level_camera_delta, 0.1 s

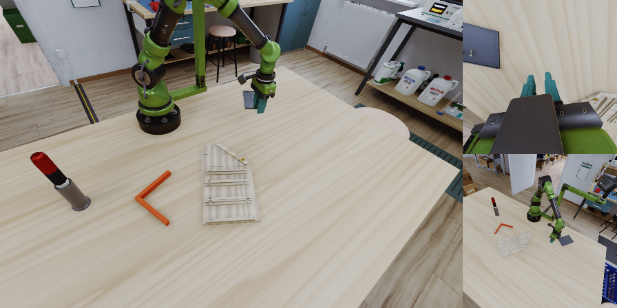R 150 498 704, 0 100 0, 44 0 -90, 22. Camera 584, 6 74 67, 100 -8 0

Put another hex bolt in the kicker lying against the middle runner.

R494506552501516500500
